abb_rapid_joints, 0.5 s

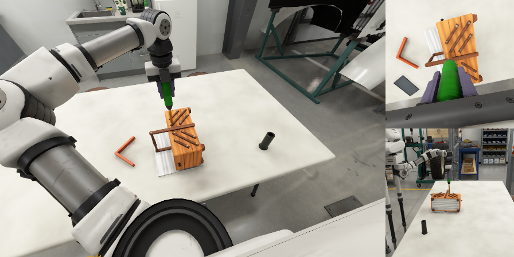R joints -47 113 80 99 66 96 -54, 723 -55 330, 0 0 -100, -2 -100 0, 32. Torso joints 640. Base. Head -16 49. Camera 244 -21 668, 63 -18 -76, -27 -96 0
MoveAbsJ [-47.1,112.5,80.1,98.8,66.4,95.6,-53.8], vmax, fine, tool0;
g_MoveTo 32.5;
Set_torso [639.9];
Set_base [0.0,0.0,0.0];
Set_head [-15.9,49.1];

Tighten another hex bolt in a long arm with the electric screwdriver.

MoveAbsJ [-47.1,112.3,80.3,99.0,66.5,95.3,-53.8], vmax, fine, tool0;
g_MoveTo 22.7;
Set_base [0.0,-0.1,0.0];
Set_head [-15.8,49.1];
